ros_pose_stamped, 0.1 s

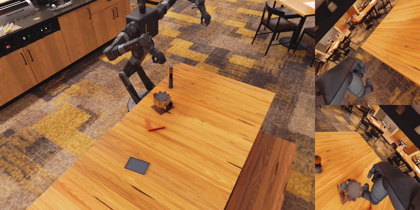R 427 -402 400, 0 0 -100, 94 34 0, 9, tips 18 30 107, 18 64 108, 7 44 74, -10 40 66, -21 39 60. L 427 395 398, 0 0 -100, -94 34 0, 7, tips 18 -31 106, 18 -63 108, 6 -44 74, -10 -40 66, -21 -39 60. Base. Camera 1278 -1679 1383, -42 61 -67, 83 55 -2
right_pose: {position: {x: 0.4266, y: -0.4016, z: 0.3996}, orientation: {x: -0.574, y: -0.819, z: 0.001, w: 0.001}}
right_gripper: {position: 0.0087}
right_thumb: {thumb_x: 0.0177, thumb_y: 0.0299, thumb_z: 0.1067}
right_index: {index_x: 0.0182, index_y: 0.0636, index_z: 0.1077}
right_middle: {middle_x: 0.0067, middle_y: 0.0437, middle_z: 0.0741}
right_ring: {ring_x: -0.0102, ring_y: 0.0400, ring_z: 0.0659}
right_little: {little_x: -0.0214, little_y: 0.0394, little_z: 0.0597}
left_pose: {position: {x: 0.4272, y: 0.3954, z: 0.3982}, orientation: {x: 0.573, y: -0.820, z: 0.000, w: 0.001}}
left_gripper: {position: 0.0070}
left_thumb: {thumb_x: 0.0177, thumb_y: -0.0312, thumb_z: 0.1062}
left_index: {index_x: 0.0178, index_y: -0.0628, index_z: 0.1076}
left_middle: {middle_x: 0.0062, middle_y: -0.0436, middle_z: 0.0739}
left_ring: {ring_x: -0.0098, ring_y: -0.0401, ring_z: 0.0658}
left_little: {little_x: -0.0209, little_y: -0.0391, little_z: 0.0595}
base: {forward: 0.0000, left: 0.0000, turn_left: 0.000}

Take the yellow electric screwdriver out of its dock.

right_pose: {position: {x: 0.4266, y: -0.4020, z: 0.3995}, orientation: {x: -0.574, y: -0.819, z: 0.001, w: 0.001}}
right_gripper: {position: 0.0090}
right_thumb: {thumb_x: 0.0177, thumb_y: 0.0290, thumb_z: 0.1067}
right_index: {index_x: 0.0183, index_y: 0.0637, index_z: 0.1076}
right_middle: {middle_x: 0.0067, middle_y: 0.0437, middle_z: 0.0742}
right_ring: {ring_x: -0.0103, ring_y: 0.0399, ring_z: 0.0651}
right_little: {little_x: -0.0213, little_y: 0.0394, little_z: 0.0597}
left_pose: {position: {x: 0.4272, y: 0.3950, z: 0.3984}, orientation: {x: 0.573, y: -0.819, z: -0.001, w: 0.000}}
left_gripper: {position: 0.0067}
left_thumb: {thumb_x: 0.0177, thumb_y: -0.0310, thumb_z: 0.1057}
left_index: {index_x: 0.0180, index_y: -0.0619, index_z: 0.1075}
left_middle: {middle_x: 0.0060, middle_y: -0.0439, middle_z: 0.0744}
left_ring: {ring_x: -0.0098, ring_y: -0.0402, ring_z: 0.0658}
left_little: {little_x: -0.0207, little_y: -0.0391, little_z: 0.0592}
base: {forward: -0.0001, left: 0.0002, turn_left: 0.000}
